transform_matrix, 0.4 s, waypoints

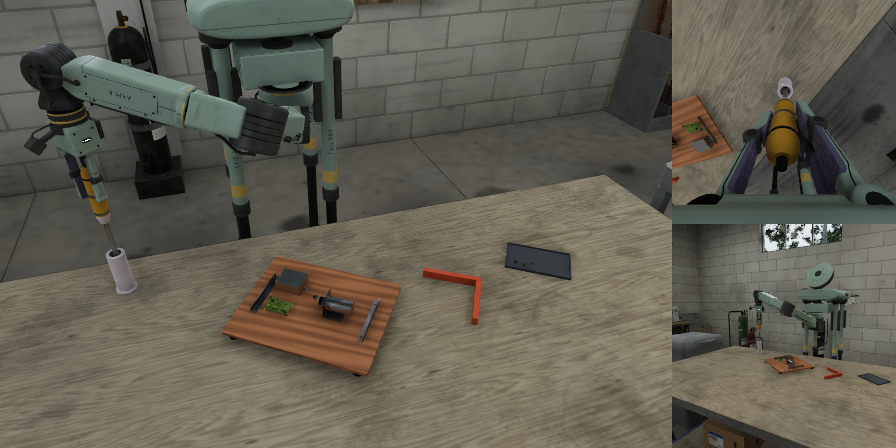R 445 -439 267, 0 0 -100, -81 -58 0, 29. Base. Camera 1392 -207 779, -78 22 -58, 28 96 -1
matrix: 0.579 -0.815 -0.001 0.445 -0.815 -0.579 0.004 -0.439 -0.004 -0.002 -1.000 0.267; gripper: 0.029
base: 0.000 0.000 0.000

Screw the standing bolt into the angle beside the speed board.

matrix: 0.572 -0.820 0.000 0.476 -0.820 -0.572 0.004 -0.387 -0.003 -0.002 -1.000 0.287; gripper: 0.000
